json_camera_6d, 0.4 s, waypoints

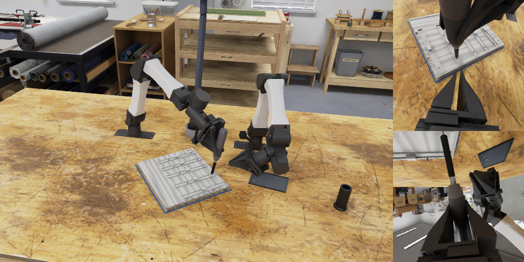R 84 76 1194, 63 72 -30, 69 -34 64, 31. L 137 124 1235, -77 49 41, 16 -47 87, 9. Camera 798, 2 -87 -49
{"right": {"position": [0.084, 0.076, 1.194], "rotation": [-0.358, 0.607, 0.709, 0.689, -0.341, 0.640], "gripper": 0.031}, "left": {"position": [0.137, 0.124, 1.235], "rotation": [-0.615, -0.735, -0.286, 0.164, -0.473, 0.866], "gripper": 0.009}}

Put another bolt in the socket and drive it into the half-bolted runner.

{"right": {"position": [0.084, 0.081, 1.201], "rotation": [-0.358, 0.609, 0.708, 0.687, -0.342, 0.641], "gripper": 0.027}, "left": {"position": [0.137, 0.124, 1.235], "rotation": [-0.615, -0.736, -0.284, 0.164, -0.472, 0.866], "gripper": 0.009}}
